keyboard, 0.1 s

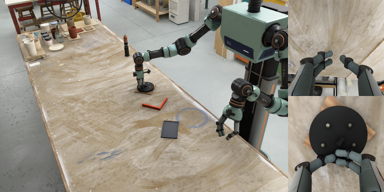R -91 1086 1693, 0 100 0, 32 0 -95, 0, tips 0 -10 130, 12 7 131, -12 7 130. L 321 882 930, -27 93 -25, 61 -4 -79, 17, tips 0 18 146, 12 -16 146, -12 -16 146. Base. Camera 1108, -3 57 82, 100 6 0

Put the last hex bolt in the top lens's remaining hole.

R> z7 index 0 2 0 middle 0 1 0
